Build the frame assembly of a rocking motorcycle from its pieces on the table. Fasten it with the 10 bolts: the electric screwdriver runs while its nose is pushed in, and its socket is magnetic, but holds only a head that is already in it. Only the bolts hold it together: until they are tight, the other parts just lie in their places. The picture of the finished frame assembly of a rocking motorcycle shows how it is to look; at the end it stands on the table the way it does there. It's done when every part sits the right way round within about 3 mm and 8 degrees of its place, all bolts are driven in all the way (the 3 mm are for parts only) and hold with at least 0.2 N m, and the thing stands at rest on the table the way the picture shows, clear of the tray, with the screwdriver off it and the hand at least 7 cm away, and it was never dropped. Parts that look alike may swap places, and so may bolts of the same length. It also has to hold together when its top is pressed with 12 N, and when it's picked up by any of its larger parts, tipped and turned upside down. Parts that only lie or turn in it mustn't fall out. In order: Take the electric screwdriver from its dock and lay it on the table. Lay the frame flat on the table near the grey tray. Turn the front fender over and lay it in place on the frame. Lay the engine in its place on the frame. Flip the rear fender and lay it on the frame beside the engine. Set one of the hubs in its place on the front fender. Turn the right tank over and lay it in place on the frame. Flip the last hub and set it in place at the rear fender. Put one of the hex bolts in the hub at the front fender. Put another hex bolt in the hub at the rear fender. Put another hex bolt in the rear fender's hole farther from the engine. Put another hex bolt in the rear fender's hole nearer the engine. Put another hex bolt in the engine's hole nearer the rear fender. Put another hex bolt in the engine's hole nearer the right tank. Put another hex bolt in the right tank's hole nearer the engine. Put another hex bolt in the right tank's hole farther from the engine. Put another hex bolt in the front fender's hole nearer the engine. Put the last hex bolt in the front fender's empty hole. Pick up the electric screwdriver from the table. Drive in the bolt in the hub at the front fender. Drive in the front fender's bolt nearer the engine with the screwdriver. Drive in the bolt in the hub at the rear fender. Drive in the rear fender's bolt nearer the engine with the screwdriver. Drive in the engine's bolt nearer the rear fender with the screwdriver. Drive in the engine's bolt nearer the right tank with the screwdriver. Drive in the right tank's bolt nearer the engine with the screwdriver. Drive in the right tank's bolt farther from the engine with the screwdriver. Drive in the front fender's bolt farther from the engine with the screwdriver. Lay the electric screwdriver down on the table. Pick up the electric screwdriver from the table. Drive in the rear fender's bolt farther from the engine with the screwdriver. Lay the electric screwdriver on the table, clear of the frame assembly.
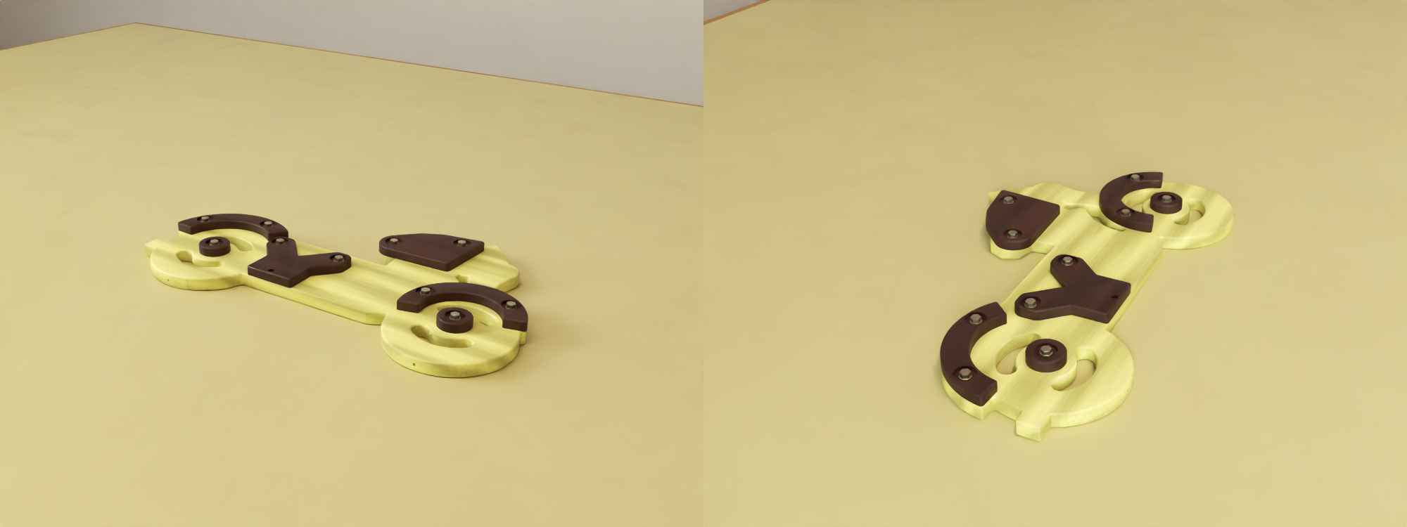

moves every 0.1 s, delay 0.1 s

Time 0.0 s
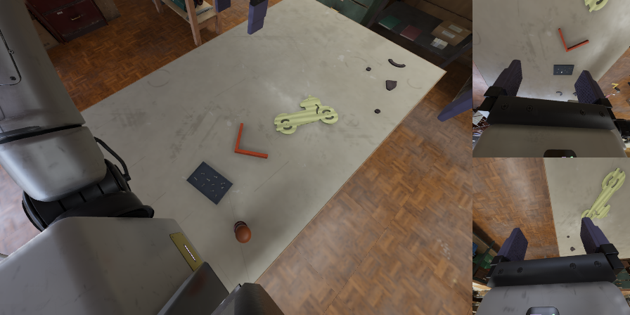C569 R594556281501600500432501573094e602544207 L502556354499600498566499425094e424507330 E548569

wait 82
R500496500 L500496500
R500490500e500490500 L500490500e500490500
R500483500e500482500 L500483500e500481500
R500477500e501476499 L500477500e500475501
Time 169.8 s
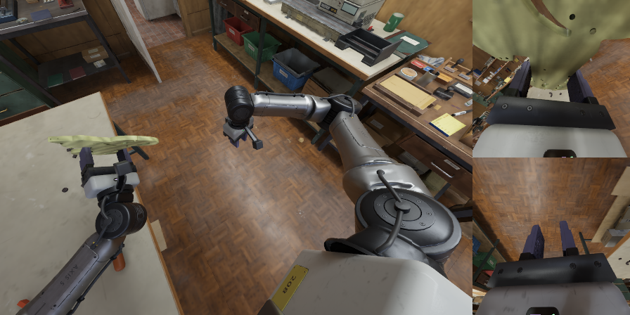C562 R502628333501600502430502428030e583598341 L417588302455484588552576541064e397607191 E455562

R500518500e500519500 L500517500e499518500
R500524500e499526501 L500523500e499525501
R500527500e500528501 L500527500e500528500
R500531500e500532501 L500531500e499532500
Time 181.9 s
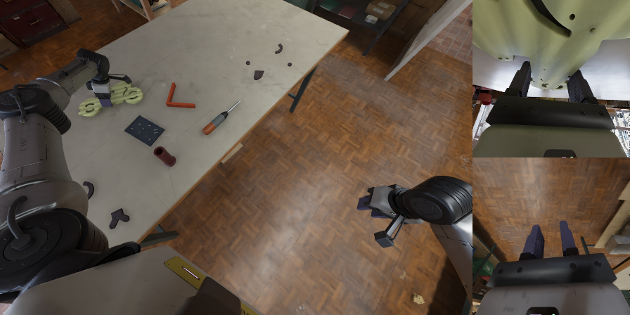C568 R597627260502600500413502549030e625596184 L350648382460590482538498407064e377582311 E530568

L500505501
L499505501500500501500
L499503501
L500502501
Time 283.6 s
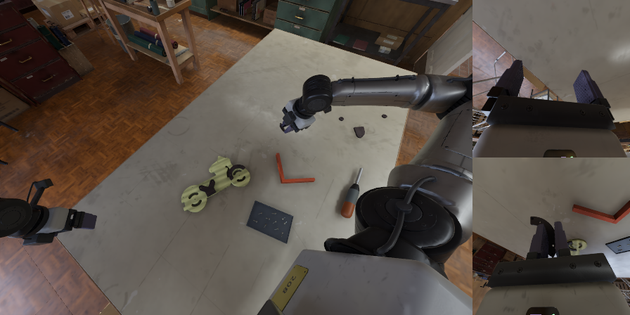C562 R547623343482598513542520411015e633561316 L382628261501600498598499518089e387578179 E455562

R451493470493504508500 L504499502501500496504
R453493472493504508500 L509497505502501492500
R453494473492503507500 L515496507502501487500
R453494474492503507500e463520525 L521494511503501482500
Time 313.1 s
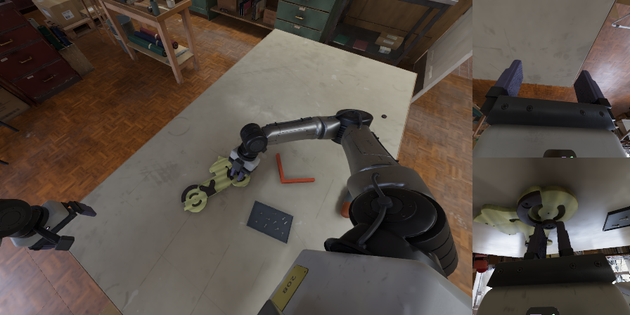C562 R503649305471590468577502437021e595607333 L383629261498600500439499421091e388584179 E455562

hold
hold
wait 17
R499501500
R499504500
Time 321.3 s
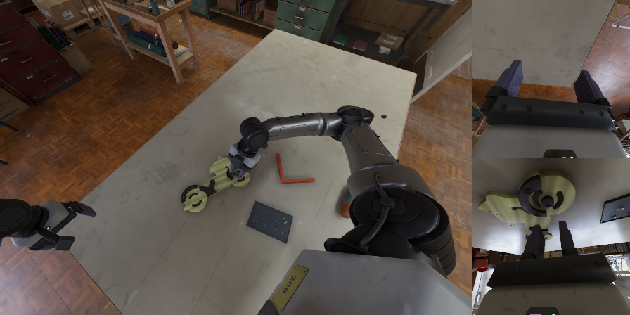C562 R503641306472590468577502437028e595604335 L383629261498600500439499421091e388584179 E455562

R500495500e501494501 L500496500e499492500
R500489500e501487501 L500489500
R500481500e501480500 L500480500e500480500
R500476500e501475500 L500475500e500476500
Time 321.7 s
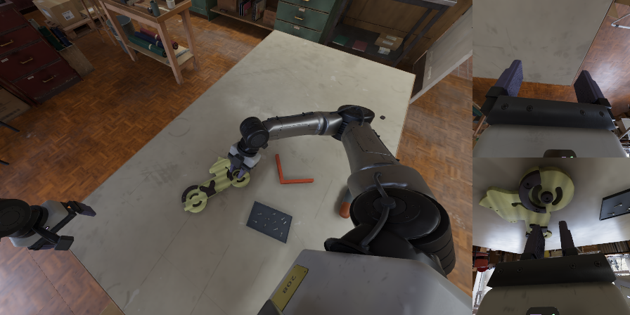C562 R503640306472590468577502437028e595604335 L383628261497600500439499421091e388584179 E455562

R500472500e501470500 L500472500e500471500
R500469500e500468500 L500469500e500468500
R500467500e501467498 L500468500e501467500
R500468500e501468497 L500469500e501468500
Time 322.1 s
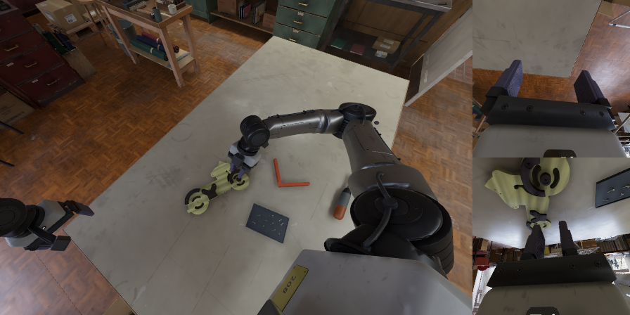C562 R503637306471590468577502436028e595600336 L383625261497600500439499421091e387580179 E455562

R500472500e501470495 L500472500e502472500
R499477500e501474494 L500476500e502476500
R499484500e501481494 L500483500
R500492500e501489494 L500491500
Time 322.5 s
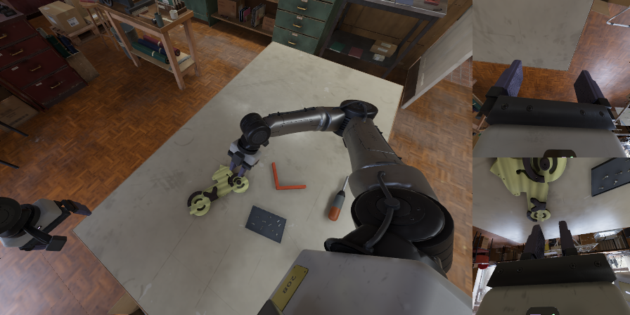C562 R503636306471590468577502436028e595601337 L383625261498600500439499421091e387580179 E455562

Le502499500
hold
R500500500
hold
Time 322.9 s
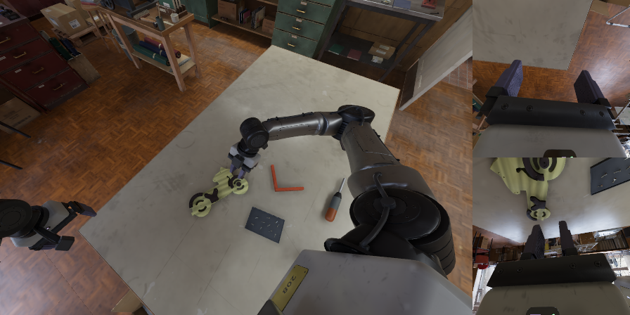C562 R503641306472590468577502437028e595603335 L383629261498600500439499421091e388583179 E455562

hold
L500500500
B496499493
B486497479
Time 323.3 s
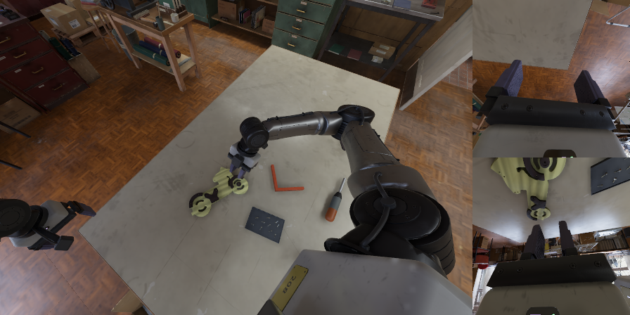C562 R502640306472590468577502437028e595603335 L383629261498600500439499421091e388583179 E455562

B474495461
R505501498500500500500 B465493447
B461490439
B462488439
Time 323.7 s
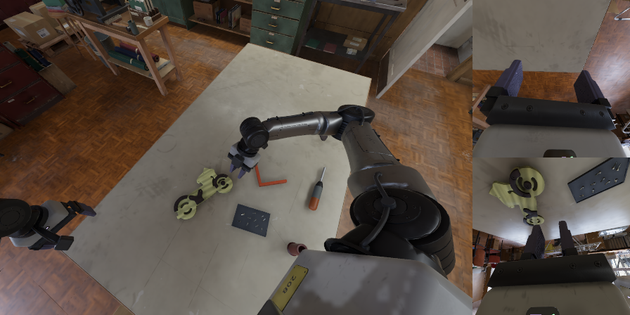C562 R503640306471590468577502437028e590603338 L383629261498600500439499421091e387583177 E455562

B467489446
B476491460
B488494479
hold
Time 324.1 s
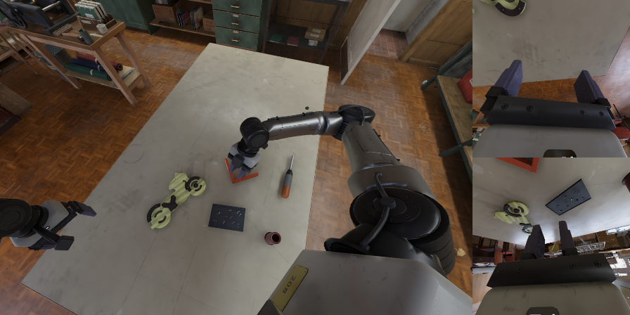C562 R503640305471590468577502437028e593603336 L383629260498600500439499421091e387583178 E455562

hold
hold
hold
hold
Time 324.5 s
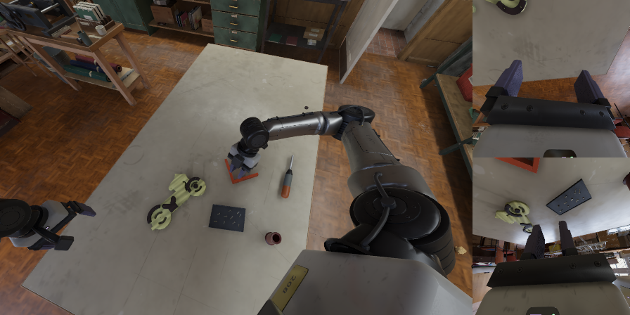C562 R503640305471590468577502437028e595603335 L383628261498600500439499421091e388583179 E455562

hold
hold
hold
hold
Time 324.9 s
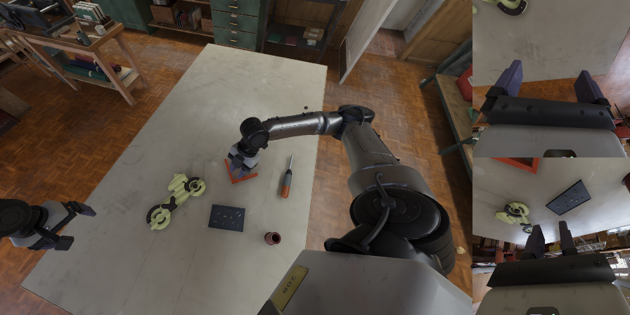C562 R503640306471590468577502437028e595603335 L383628261498600500439499421091e388583179 E455562

hold
hold
E509500
E532500
E564500
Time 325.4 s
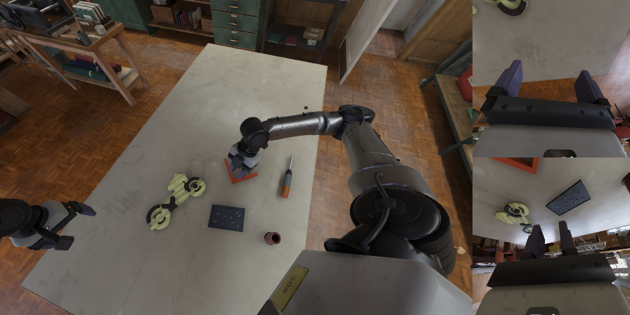C562 R503640306471590468577502436028e596603335 L383629261498600500439499421091e388583180 E455562

E590500
E599500
E585500
E554500
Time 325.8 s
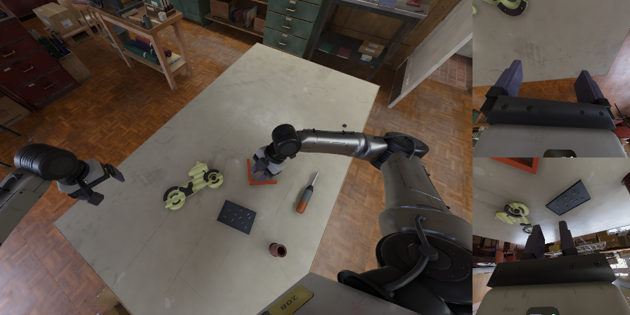C562 R525640301463590479553502415028e622603300 L397629297498600501417499444091e376583217 E473562

hold
hold
hold
hold
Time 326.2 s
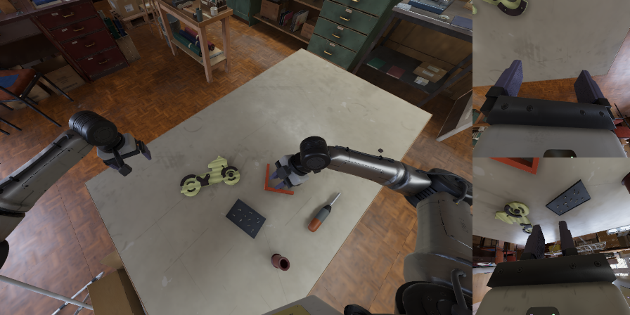C562 R537640296460590486537502407028e632603277 L411629315498600501408499460091e376583241 E484562

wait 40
R503501501500500499503
R509503503500501498500
R519506507499502495510
R531509513498503491500
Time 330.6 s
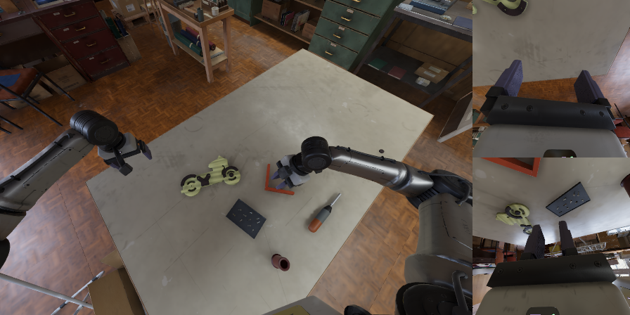C562 R540641296461591487536501407030e634601275 L411628315498600502408499460091e376583241 E484562

R541512517498505488511
R547514518499505487500
R549516517499505486508
R549516518499506486500
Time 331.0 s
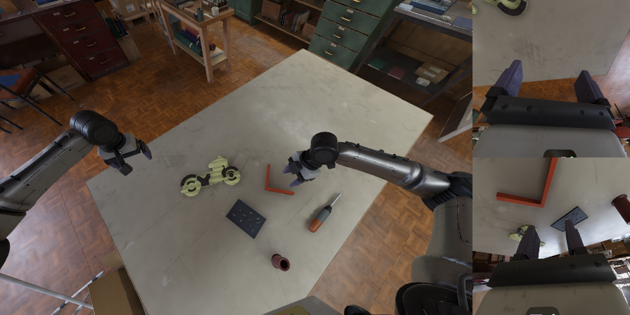C562 R555646302474596486530494405046e638597272 L411628315498600502408499460091e376583241 E484562

R550515519500506486506
R551514520501506486500
R551514520501506486505
R550513519501506486500
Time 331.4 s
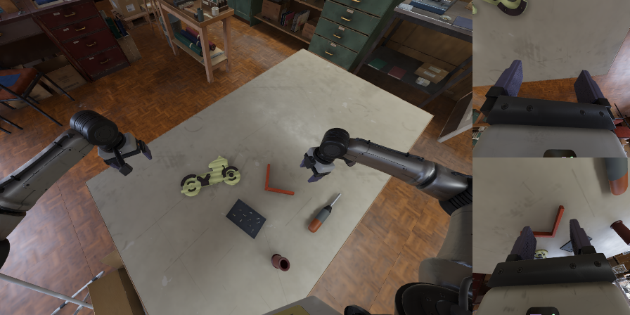C562 R579653312495599487518488402064e643592268 L411629315498600502408499460091e375583241 E484562

R549512519501506486504
R549512519502505486500
R548512519502505486500
R548512519502506486500
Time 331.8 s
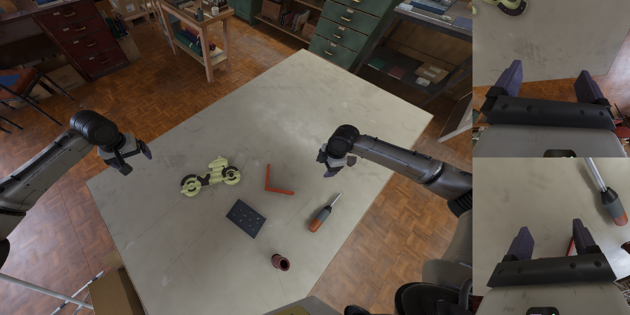C562 R598658319512599488509487401069e644591267 L411629315498600502408499460091e376583241 E484562

R549513519502506486500
R549514519503505486500
R549513519503505486505
R550513519504505486500
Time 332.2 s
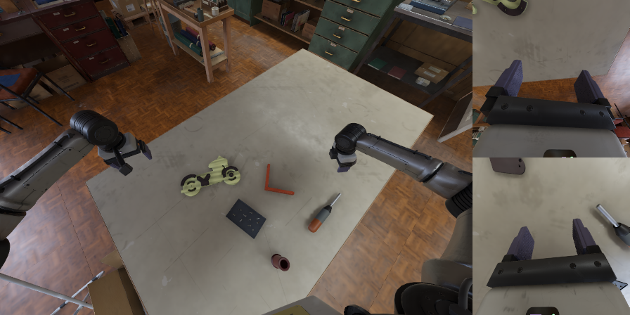C562 R619663327530595489498489401069e644592267 L411629315498600502408499460091e376583241 E484562

R549513519504505486500
R547514520504505486500e491508510
R540515519504504488504
R530517515504502491497
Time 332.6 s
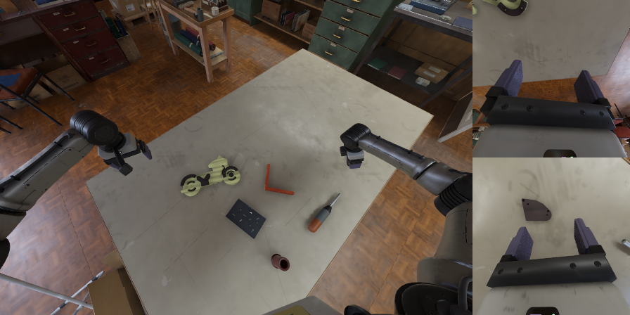C562 R643670336550586490487496401074e640596271 L411628315498600501408499460091e375583241 E484562

R519519509503501494500
R508519504
R501514501501500499500
R499507501
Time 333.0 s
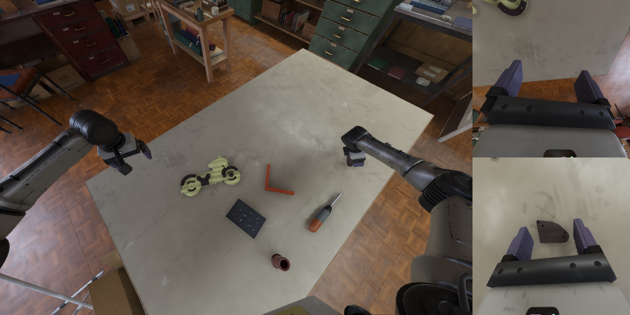C562 R650676339556583491485500401071e637600273 L411628315498600502408499460091e376583241 E484562

R499502501
hold
hold
hold
R500500500
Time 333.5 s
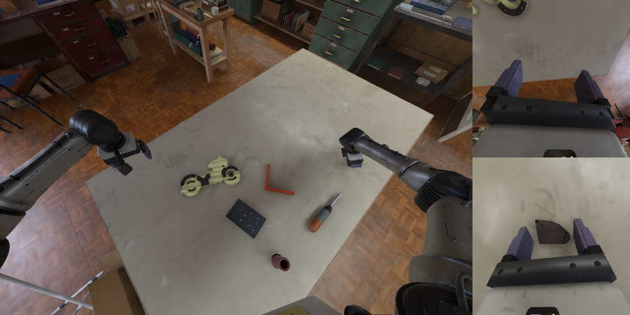C562 R650678339556582492485500401071e636601273 L411628315498600502408499460091e376583241 E484562

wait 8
R500502500
R500505500
R500507499
R500507499
R500506499
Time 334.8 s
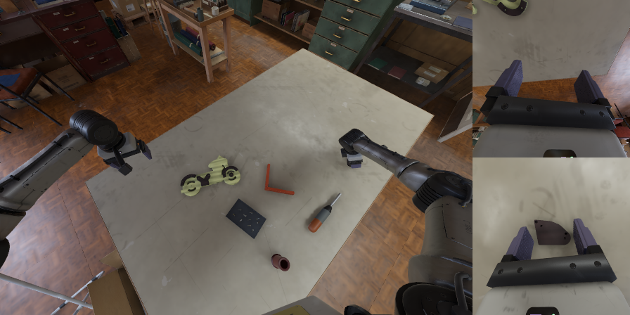C562 R650680339556583492485500401071e635602274 L411628315498600502408499460091e376583241 E484562

hold
hold
R500500500499500500477
hold
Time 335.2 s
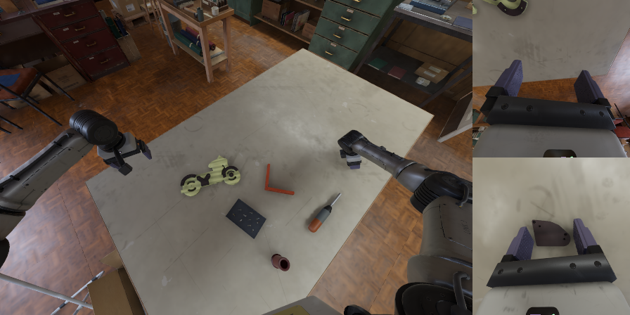C562 R650682338556582492485500401071e635603274 L411628315498600502408499460091e376583241 E484562

hold
hold
R500500500
hold
